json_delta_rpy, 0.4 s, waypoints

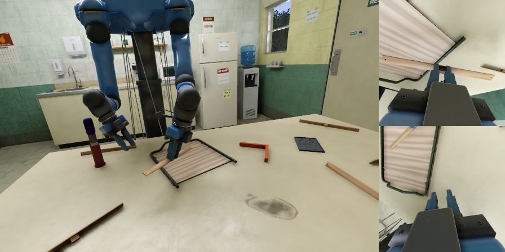R 486 -104 109, 7 41 -91, 66 -70 -26, 25. L 605 65 93, -12 -32 -94, 75 -65 13, 17. Base. Camera 1201 37 412, -93 16 -33, 19 98 -8

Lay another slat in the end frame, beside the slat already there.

{"right": {"position": {"x": -104.3, "y": -16.6, "z": -30.1}, "rotation": {"roll": -12.6, "pitch": -1.3, "yaw": 22.4}, "grip": 0.31}, "left": {"position": {"x": 3.0, "y": 79.6, "z": -25.7}, "rotation": {"roll": 13.2, "pitch": -6.1, "yaw": -20.7}, "grip": 0.00}}
